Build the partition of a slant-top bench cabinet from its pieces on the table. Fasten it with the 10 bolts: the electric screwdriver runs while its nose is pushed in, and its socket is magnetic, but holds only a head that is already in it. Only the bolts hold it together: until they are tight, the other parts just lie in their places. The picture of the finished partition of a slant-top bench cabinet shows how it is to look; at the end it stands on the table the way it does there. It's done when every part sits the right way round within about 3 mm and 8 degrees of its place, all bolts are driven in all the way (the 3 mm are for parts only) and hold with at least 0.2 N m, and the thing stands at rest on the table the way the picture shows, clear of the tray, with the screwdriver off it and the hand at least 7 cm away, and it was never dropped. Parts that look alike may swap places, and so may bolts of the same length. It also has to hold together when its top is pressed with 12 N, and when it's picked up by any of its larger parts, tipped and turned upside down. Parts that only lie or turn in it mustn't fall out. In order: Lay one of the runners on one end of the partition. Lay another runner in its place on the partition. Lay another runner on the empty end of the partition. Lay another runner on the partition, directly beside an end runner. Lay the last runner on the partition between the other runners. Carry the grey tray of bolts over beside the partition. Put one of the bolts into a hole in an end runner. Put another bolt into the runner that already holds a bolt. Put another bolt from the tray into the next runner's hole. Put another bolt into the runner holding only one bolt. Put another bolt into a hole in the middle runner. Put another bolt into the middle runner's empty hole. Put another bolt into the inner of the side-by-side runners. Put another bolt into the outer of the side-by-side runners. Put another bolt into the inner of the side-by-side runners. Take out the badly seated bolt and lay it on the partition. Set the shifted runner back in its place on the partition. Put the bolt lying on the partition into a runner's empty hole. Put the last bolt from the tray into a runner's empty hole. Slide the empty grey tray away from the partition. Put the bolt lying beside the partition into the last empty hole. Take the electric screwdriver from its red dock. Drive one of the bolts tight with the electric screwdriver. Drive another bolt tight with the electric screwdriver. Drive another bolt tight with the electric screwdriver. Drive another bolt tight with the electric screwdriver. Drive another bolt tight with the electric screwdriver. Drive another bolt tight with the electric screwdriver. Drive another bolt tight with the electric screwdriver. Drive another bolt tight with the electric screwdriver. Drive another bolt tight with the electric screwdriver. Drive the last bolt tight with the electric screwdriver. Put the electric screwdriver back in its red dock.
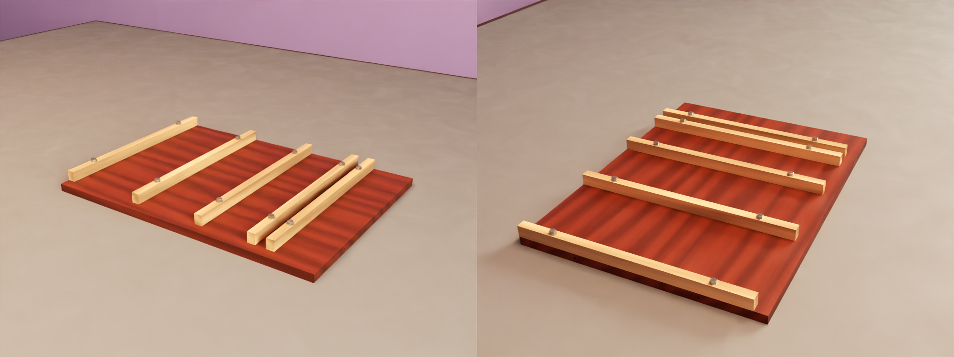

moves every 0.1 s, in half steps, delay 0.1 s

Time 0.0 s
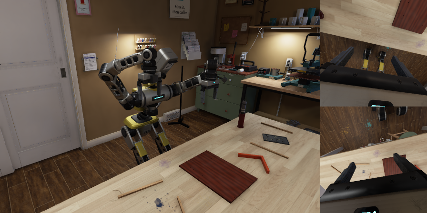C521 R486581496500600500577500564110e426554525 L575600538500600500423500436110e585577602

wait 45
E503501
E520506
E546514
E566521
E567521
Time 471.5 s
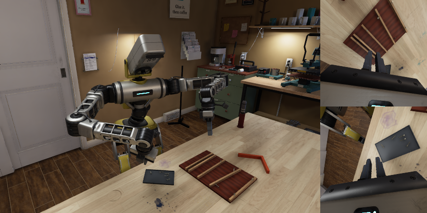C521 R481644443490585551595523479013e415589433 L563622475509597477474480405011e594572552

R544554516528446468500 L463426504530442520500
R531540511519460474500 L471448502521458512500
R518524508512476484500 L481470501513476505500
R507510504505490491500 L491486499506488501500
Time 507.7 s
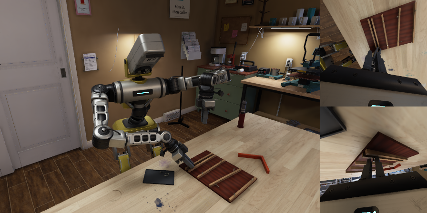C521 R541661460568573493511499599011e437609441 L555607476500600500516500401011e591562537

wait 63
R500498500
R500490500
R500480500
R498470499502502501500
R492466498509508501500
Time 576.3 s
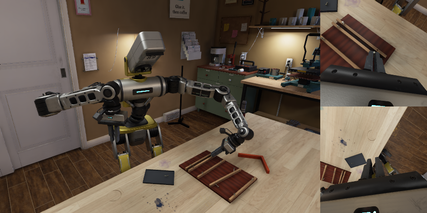C521 R452607430500600500402500520011e384572442 L572660482435573520538509592006e592588534

hold
hold
hold
hold
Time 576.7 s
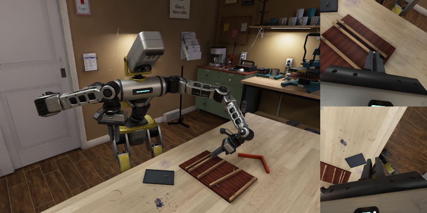C521 R452607430500600500402500520011e384572442 L572661482435573520538509592006e592588533

hold
hold
L500502500
L500498500
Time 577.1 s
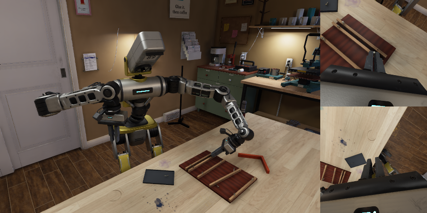C521 R452607431500600500402500520011e384572442 L572661482435573520538509592006e592588533

hold
hold
hold
L500502500
L500504500
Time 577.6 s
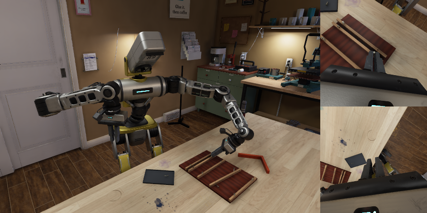C521 R452607430500600500402500520011e384572442 L572660482435573520538509592006e592588534

L498506499
hold
L500506500
L500506500
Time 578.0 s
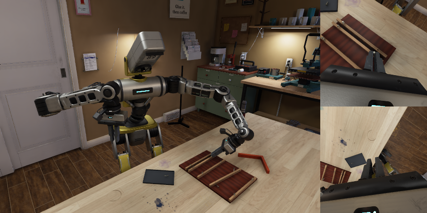C521 R452607430500600500402500520011e384572442 L572661482435573520538509592006e592588533

hold
hold
hold
L502500501
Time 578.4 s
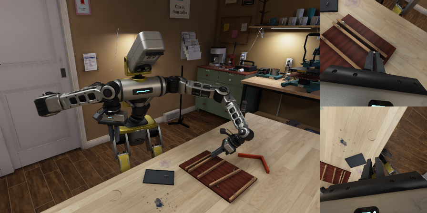C521 R452607431500600500402500520011e384572442 L572661482435573520538509592006e592588533

L501498503
hold
L500498500
L501500498
